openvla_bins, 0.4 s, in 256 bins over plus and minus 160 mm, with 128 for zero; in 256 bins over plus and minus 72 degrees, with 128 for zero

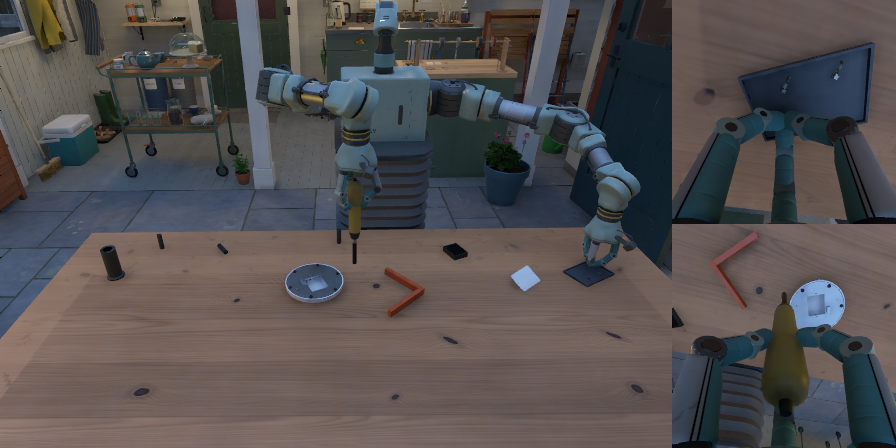R 45 -54 1081, 1 85 53, -97 -13 22, 24, tips 0 -19 145, 18 11 145, -17 9 145. L 724 111 1295, 1 86 51, -72 36 -59, 0, tips 0 6 144, 5 -2 143, -5 -2 143. Base. Camera 1545, -1 -86 -51

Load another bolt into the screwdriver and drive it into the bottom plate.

128 128 128 128 128 128 16 128 128 128 128 128 128 128 128 128 128 128 127 128 128 128 55 128 128 128 128 128 128 128 128 128 128 128 128
